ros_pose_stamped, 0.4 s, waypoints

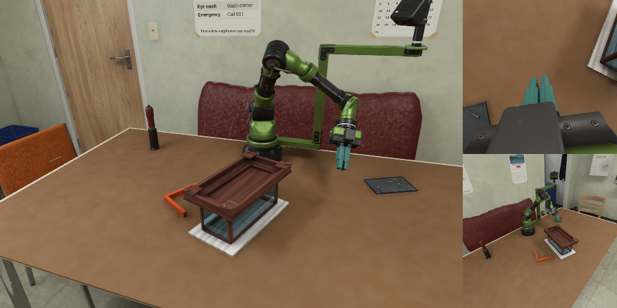R 201 324 116, 65 2 -76, 29 -93 22, 6. Camera 1206 332 625, -84 -33 -43, -35 94 -3
pose: {position: {x: 0.2012, y: 0.3243, z: 0.1160}, orientation: {x: 0.922, y: 0.178, z: 0.340, w: 0.055}}
gripper: {position: 0.0060}

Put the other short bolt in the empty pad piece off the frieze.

pose: {position: {x: 0.2477, y: 0.2574, z: 0.1546}, orientation: {x: 0.875, y: 0.014, z: 0.476, w: 0.089}}
gripper: {position: 0.0000}
